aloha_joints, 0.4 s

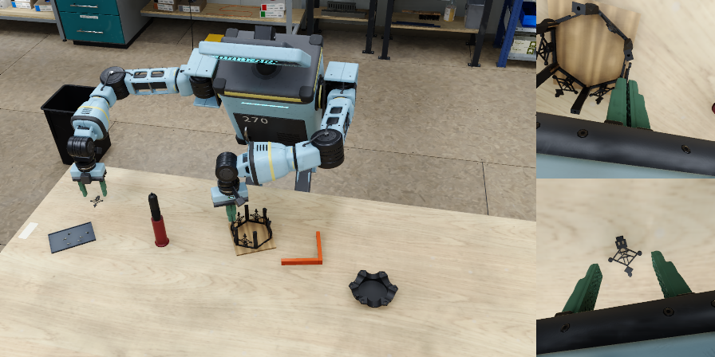R joints 103 86 -88 91 89 -75 -8, 420 -587 800, 0 0 -100, -22 98 0, 62. L joints 122 5 -98 82 -87 83 -77, 507 -36 865, 0 0 -100, 46 -89 0, 2. Torso joints 370. Base. Camera 1743 414 2098, -75 -20 -64, -23 97 -3
[2.128, 0.093, -1.706, 1.431, -1.521, 1.441, -1.338, 0.01, 1.802, 1.503, -1.541, 1.582, 1.549, -1.311, -0.141, 0.56, 0.370, 0.000, 0.000, 0.000]

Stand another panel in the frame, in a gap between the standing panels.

[2.081, 0.089, -1.737, 1.432, -1.564, 1.400, -1.328, 0.00, 1.802, 1.503, -1.541, 1.582, 1.549, -1.311, -0.141, 0.56, 0.370, 0.000, 0.000, 0.000]
